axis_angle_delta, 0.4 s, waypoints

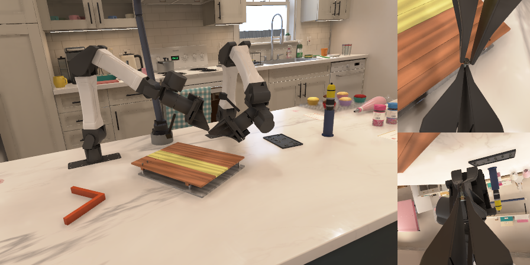R 273 98 114, 30 82 -50, -94 34 0, 7. L 280 116 99, -28 -78 -56, -94 35 0, 2. Camera 1169 -317 412, -88 38 -30, 41 91 -7

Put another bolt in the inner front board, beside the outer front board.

right position: 0.0 0.0 0.0; rotation: 0.06 0.44 -0.89 0.1; gripper: 0.4
left position: 0.0 0.0 0.0; gripper: 0.0
